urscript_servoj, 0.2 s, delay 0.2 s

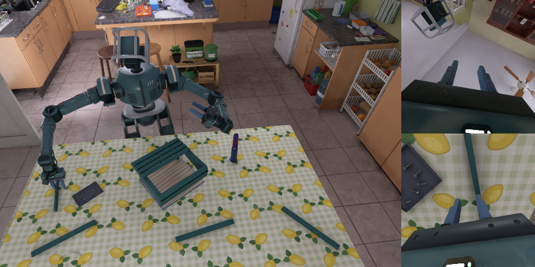R joints 80 74 -94 71 -91 71 -4, 458 -571 51, 8 -6 -100, 1 -100 6, 34. L joints 75 44 -64 60 16 101 106, 485 229 438, -43 -75 51, 86 -50 0, 46. Torso joints 335. Base. Camera 1522 -50 1283, -69 21 -70, 31 95 -2
servoj([1.3882, 1.2973, -1.6370, 1.2393, -1.5912, 1.2437, -0.0615]) # right
rq_move(176) # right
servoj([1.3077, 0.7647, -1.1128, 1.0492, 0.2749, 1.7616, 1.8521]) # left
rq_move(148) # left
set_torso([0.335])
set_base([0.000, 0.000, 0.0000])

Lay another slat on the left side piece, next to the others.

servoj([1.3306, 1.2938, -1.6402, 1.1056, -1.4967, 1.2752, -0.2094]) # right
